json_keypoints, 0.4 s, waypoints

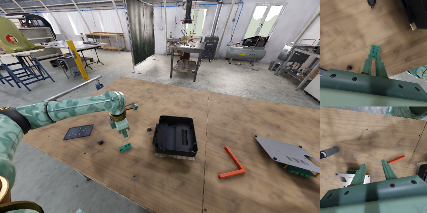R 422 -358 224, 0 0 -100, -34 94 1, 46. L 433 333 105, 0 0 -100, -61 -79 0, 12. Base. Head 22 38. Camera 176 32 555, 73 30 -61, 37 -93 0
{"right": {"points": [421.9, -358.5, 344.0, 432.7, -388.9, 223.9, 410.4, -327.0, 224.2]}, "left": {"points": [433.1, 333.3, 225.2, 423.6, 320.1, 105.2, 443.4, 345.6, 105.1]}, "base": [0.0, 0.0, 0.000], "head": [0.382, 0.657]}

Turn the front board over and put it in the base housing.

{"left": {"points": [422.4, 339.1, 140.2, 412.2, 326.9, 20.1, 432.0, 352.4, 20.2]}, "base": [0.0, -0.2, 0.000], "head": [0.379, 0.657]}
